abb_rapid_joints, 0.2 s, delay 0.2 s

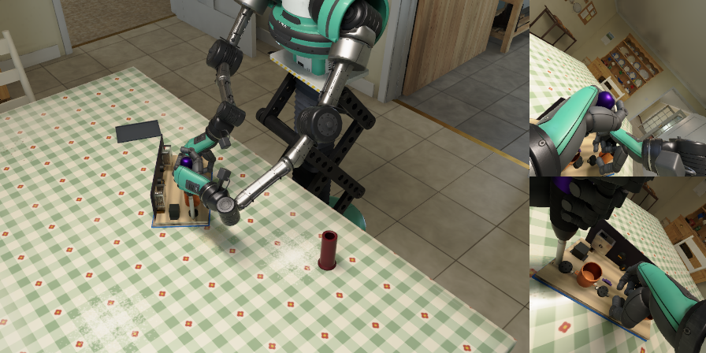R joints 43 -4 -68 74 -3 -97 92, 469 80 65, 0 0 -100, 87 -50 0, 4, tips 18 33 107, 18 61 108, 6 43 74, -10 40 66, -21 39 60. L joints 41 21 -22 38 130 -90 -21, 513 136 199, -51 -86 8, -86 50 -14, 0, tips 35 -64 102, 20 -38 69, 5 -36 69, -9 -32 64, -22 -30 62. Torso joints 316. Base. Camera 989 1219 1069, -43 -64 -63, -83 56 -1
T_ROB_R: MoveAbsJ [42.5,-4.0,-67.7,74.4,-2.6,-96.5,92.0], vmax, fine, tool0;
T_ROB_R: g_MoveTo 3.9;
T_ROB_R: Set_thumb [17.7,33.1,106.7];
T_ROB_R: Set_index [18.2,60.9,108.4];
T_ROB_R: Set_middle [5.8,43.2,74.0];
T_ROB_R: Set_ring [-9.6,40.0,65.7];
T_ROB_R: Set_little [-21.0,38.9,59.6];
T_ROB_L: MoveAbsJ [41.5,21.1,-22.3,37.6,129.9,-90.1,-21.1], vmax, fine, tool0;
T_ROB_L: g_MoveTo 0.0;
T_ROB_L: Set_thumb [35.4,-64.1,102.4];
T_ROB_L: Set_index [20.0,-37.5,68.6];
T_ROB_L: Set_middle [5.5,-36.2,68.5];
T_ROB_L: Set_ring [-9.1,-31.7,64.1];
T_ROB_L: Set_little [-21.7,-30.1,61.9];
Set_torso [315.9];
Set_base [0.0,0.0,0.0];

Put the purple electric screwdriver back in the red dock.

T_ROB_R: MoveAbsJ [42.6,-4.1,-67.7,74.3,-2.6,-96.5,92.0], vmax, fine, tool0;
T_ROB_R: g_MoveTo 4.1;
T_ROB_R: Set_index [18.1,60.8,108.4];
T_ROB_R: Set_middle [5.7,43.2,74.0];
T_ROB_R: Set_little [-20.9,38.9,59.7];
T_ROB_L: MoveAbsJ [41.5,21.1,-22.3,37.5,129.8,-90.1,-21.1], vmax, fine, tool0;
T_ROB_L: Set_thumb [34.2,-64.9,102.0];
T_ROB_L: Set_index [21.0,-45.6,54.6];
T_ROB_L: Set_middle [5.4,-43.1,58.0];
T_ROB_L: Set_ring [-11.1,-41.7,54.0];
T_ROB_L: Set_little [-21.6,-39.2,48.0];
